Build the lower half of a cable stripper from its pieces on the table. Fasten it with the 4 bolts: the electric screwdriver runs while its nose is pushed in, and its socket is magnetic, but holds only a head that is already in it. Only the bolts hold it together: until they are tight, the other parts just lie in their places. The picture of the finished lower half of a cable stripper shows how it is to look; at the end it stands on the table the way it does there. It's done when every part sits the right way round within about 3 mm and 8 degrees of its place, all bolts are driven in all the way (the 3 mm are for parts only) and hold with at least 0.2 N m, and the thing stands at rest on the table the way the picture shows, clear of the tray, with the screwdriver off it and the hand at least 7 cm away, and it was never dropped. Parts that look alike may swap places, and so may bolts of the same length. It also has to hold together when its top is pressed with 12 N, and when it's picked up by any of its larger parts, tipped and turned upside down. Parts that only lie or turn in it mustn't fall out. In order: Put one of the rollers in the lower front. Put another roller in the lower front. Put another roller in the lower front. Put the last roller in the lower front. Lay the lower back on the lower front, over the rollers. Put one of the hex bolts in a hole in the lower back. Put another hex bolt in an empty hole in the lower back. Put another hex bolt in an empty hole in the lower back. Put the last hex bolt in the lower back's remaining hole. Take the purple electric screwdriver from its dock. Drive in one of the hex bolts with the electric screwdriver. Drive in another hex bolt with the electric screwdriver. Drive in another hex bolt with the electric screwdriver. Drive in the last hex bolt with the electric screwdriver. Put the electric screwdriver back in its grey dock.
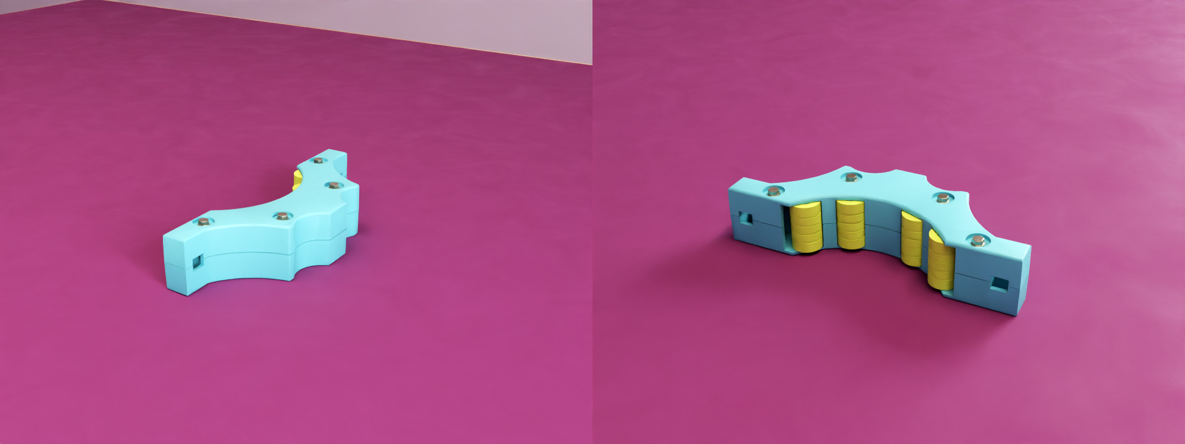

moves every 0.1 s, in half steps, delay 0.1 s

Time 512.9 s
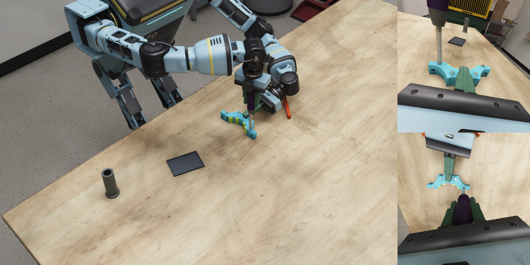C545 R535775559501600500585500447029e458725560 L531802574418524448446501584000e554779675

hold
hold
hold
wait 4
Re546700573
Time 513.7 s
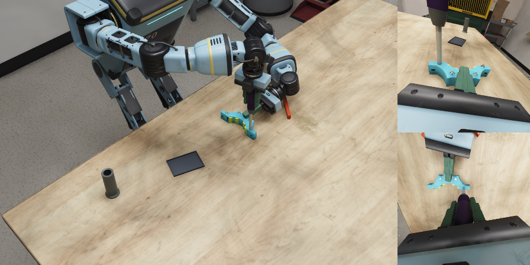C545 R535775559500600500585500447029e458725560 L531802574418524448446501584000e554779675

hold
hold
R487518473
R485518470
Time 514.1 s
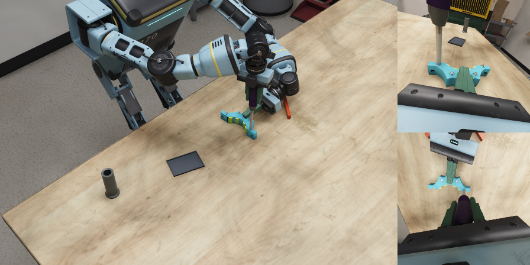C545 R537774562499600496588499452029e464739566 L531802574418524448446501584000e554780676

R486510477
R492502489e496496496
R496494493
R496488493e501476496
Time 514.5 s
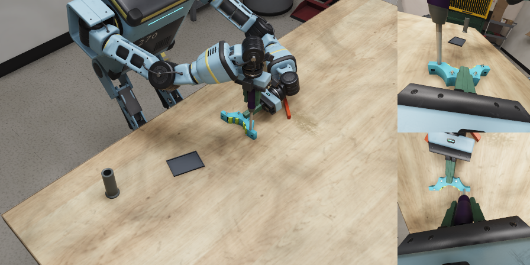C545 R536774560503600503585499447029e464749568 L531802574418524448446501584000e554780676

R496478496
R496474501e503472494
R503480514
R505486520e500486497
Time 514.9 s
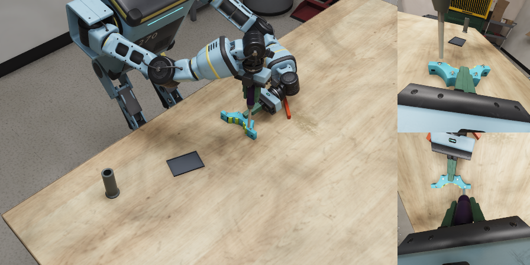C545 R535769560500600500585500447029e464744567 L531802574418524448446501584000e554780675

R505494531
R503500534e500500500
R504504530
R505506523e500498500
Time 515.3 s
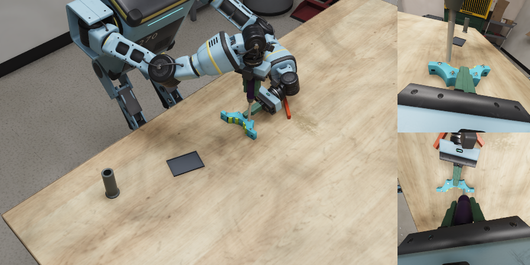C545 R535768567500600500585500447029e464743567 L531802574418524448446501584000e554780676

R504508516
R503506506e497496497
hold
hold
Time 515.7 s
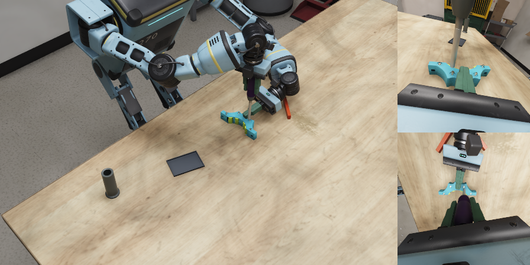C545 R536769570500600500585500447029e464742567 L531802574418524448446501584000e554780676

hold
hold
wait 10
R501498499e499492496
R500494497
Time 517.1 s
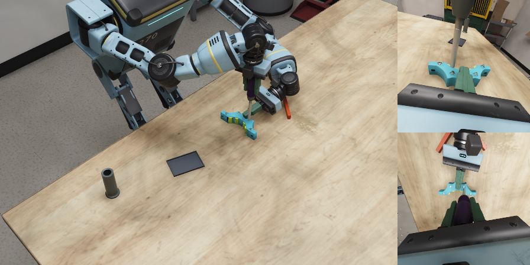C545 R536769570500600500585500447029e464742566 L531802574418524448446501584000e554780676

R496490493e493486490
R489488491
R482486490e482484476
R477488494e475484469
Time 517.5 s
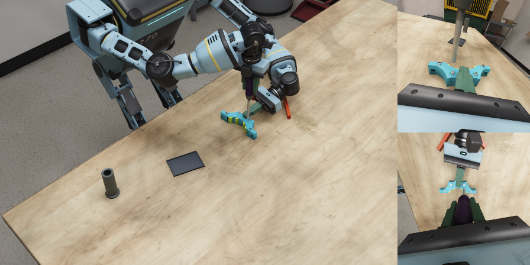C545 R534767569500600500585500447029e463740565 L531802574418524448446501584000e554779675

R472488497e472484469
R472492500e473490473
R476494504
R479500507e483496483
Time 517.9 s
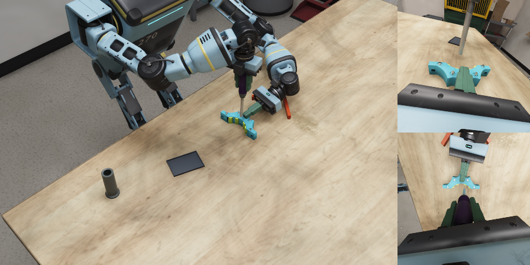C545 R528765569500600500585500447029e457737558 L531802574418524448446501584000e554779675

R487498507 L500532503
R494498503e493490493
hold
hold
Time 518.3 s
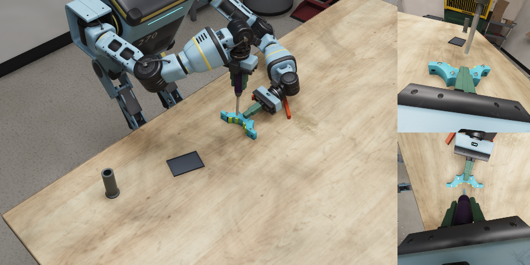C545 R525764570500600500585500447029e454736555 L531802573418524448446501584000e554779675

L499530504
R501500499
hold
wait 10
R507500496
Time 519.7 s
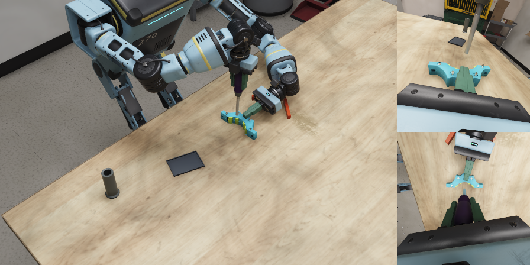C545 R525764570500600500585500447029e454736555 L531802573418524448446501584000e554779675

R513500490504500499500e500490500
R524502490506500497500e504480501
R533504493506500497500e511476509
R538506499504498496500e517476517
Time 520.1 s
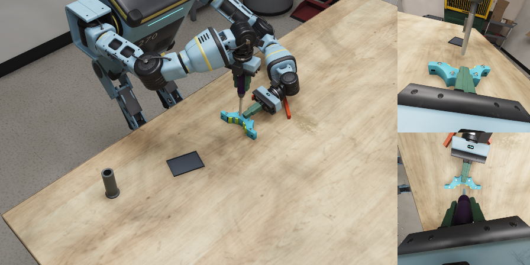C545 R528765569501600503585501447029e455734555 L531802573418524448446501584000e554780676

R537510500
R528516503501500499500
R518520504 L500532503
R511512503
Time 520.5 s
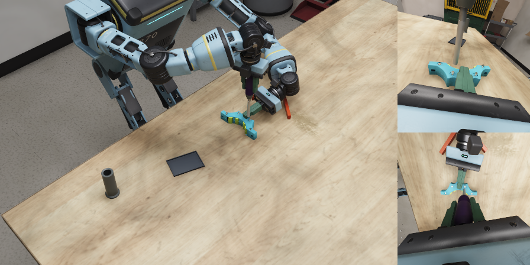C545 R535767570503600505585500447029e459731560 L531802574418524448446501584000e554779675

R504510499
R501506499 L499530504
hold
hold
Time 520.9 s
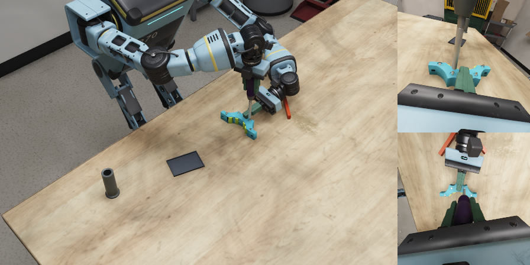C545 R536769570503600505585500447029e459732560 L531802573418524448446501584000e554779675

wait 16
R503502497
R503506497
R503510497
R501510499
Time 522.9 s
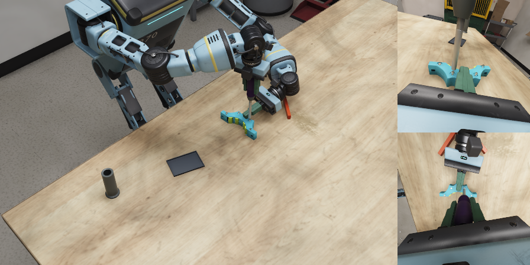C545 R536770570503600505585500447029e459732560 L531802573418524448446501584000e554779675

R500510497
R501510499
R503512497
R501514499
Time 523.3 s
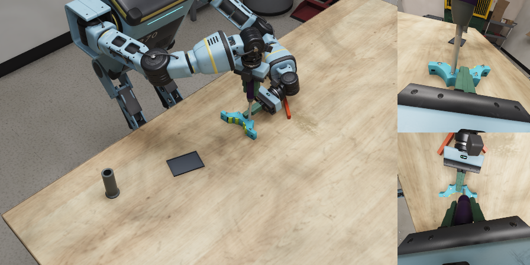C545 R536771570503600505585500447029e459734560 L531802573418524448446501584000e554779675

R503514497 L500530503
hold
R503512497
R500514497
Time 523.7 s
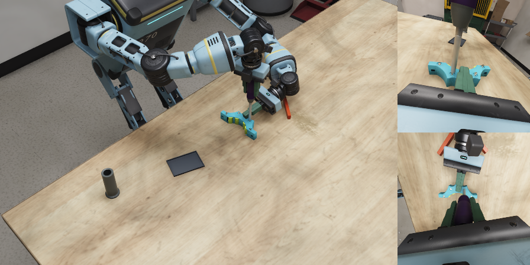C545 R536772570504600505585500447029e459734560 L531802574418524448446501584000e553779675

R500514497501500501500
R501514499
hold
R500516497
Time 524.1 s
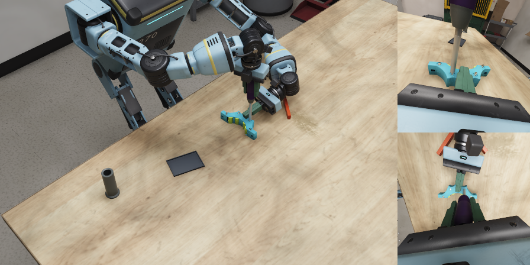C545 R536772570504600505585499447029e459734560 L531802574418524448446501584000e553779675

hold
hold
R501516499
hold
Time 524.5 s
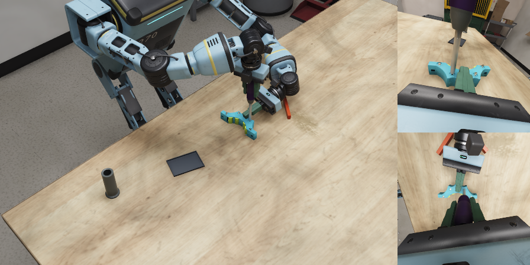C545 R536773570504600505585499447029e459735560 L531802574418524448446501584000e553779675

hold
R501514499
R501516499
hold
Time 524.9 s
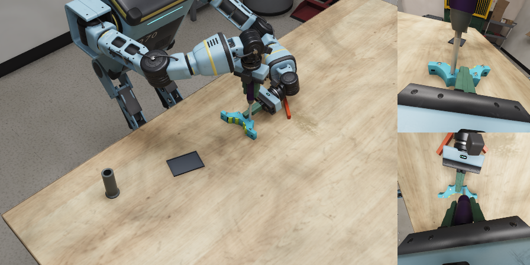C545 R536773570504600505585499447029e459735560 L531802574418524448446501584000e553779675

hold
R501516499
hold
hold
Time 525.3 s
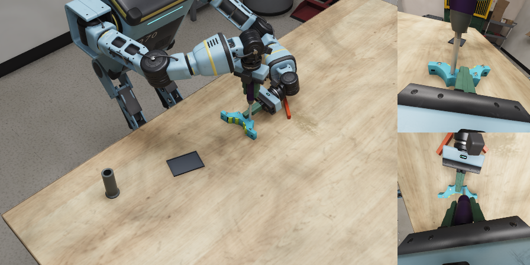C545 R536773570504600505585499447029e459735560 L531802574418524448446501584000e553779675

R501516499
hold
R501516499
hold
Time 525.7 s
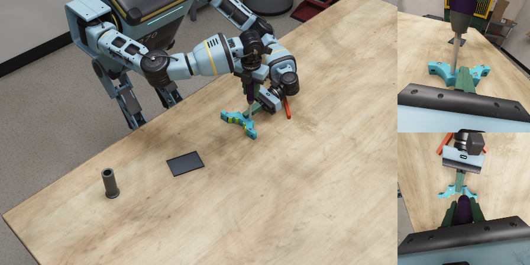C545 R536774570504600505585499447029e459735560 L531802574418524448446501584000e553779675

R501516499
hold
R501516499
hold
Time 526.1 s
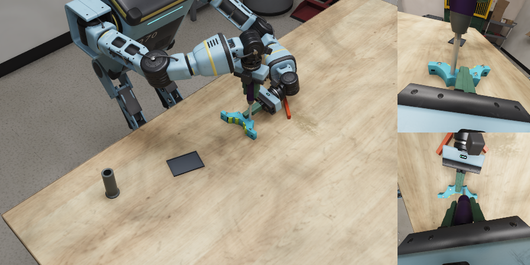C545 R536774570504600505585499447029e459735560 L531802574418524448446501584000e553779675

R501518499
hold
R501516499
hold
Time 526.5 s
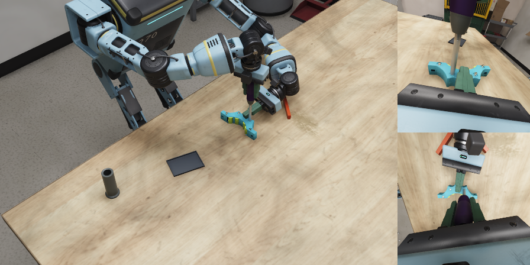C545 R536774570504600505585499447029e459735560 L531802574418524448446501584000e553779675

hold
R501516499
hold
R501516499
